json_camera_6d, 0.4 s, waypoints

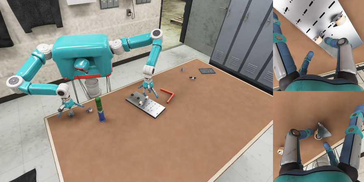R -490 156 1151, 0 77 64, -53 -55 65, 39, tips 0 -26 123, 91 0 113, 0 26 123, -92 0 112. L 88 17 1223, 1 77 63, -66 48 -58, 42, tips 0 28 124, 96 0 108, 0 -28 123, -92 0 112. Base. Camera 895, 0 -76 -65
{"right": {"position": [-0.490, 0.156, 1.151], "rotation": [-0.849, 0.337, -0.407, -0.528, -0.547, 0.650], "gripper": 0.039, "thumb": [0.000, -0.026, 0.123], "index": [0.091, 0.000, 0.113], "middle": [0.000, 0.026, 0.123], "ring": [-0.092, 0.000, 0.112]}, "left": {"position": [0.088, 0.017, 1.223], "rotation": [0.753, 0.413, -0.512, -0.658, 0.479, -0.581], "gripper": 0.042, "thumb": [0.000, 0.028, 0.124], "index": [0.096, 0.000, 0.108], "middle": [0.000, -0.028, 0.123], "ring": [-0.092, 0.000, 0.112]}, "base": [0.000, 0.000, 0.000]}

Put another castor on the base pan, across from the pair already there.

{"right": {"position": [-0.489, 0.167, 1.162], "rotation": [-0.850, 0.336, -0.406, -0.527, -0.546, 0.651], "gripper": 0.039, "thumb": [0.000, -0.027, 0.122], "index": [0.094, 0.000, 0.110], "middle": [0.000, 0.026, 0.123], "ring": [-0.096, 0.000, 0.108]}, "left": {"position": [0.087, 0.017, 1.223], "rotation": [0.753, 0.413, -0.512, -0.658, 0.479, -0.581], "gripper": 0.042, "thumb": [0.000, 0.028, 0.124], "index": [0.096, 0.000, 0.108], "middle": [0.000, -0.028, 0.123], "ring": [-0.096, 0.000, 0.108]}, "base": [0.000, 0.000, 0.000]}
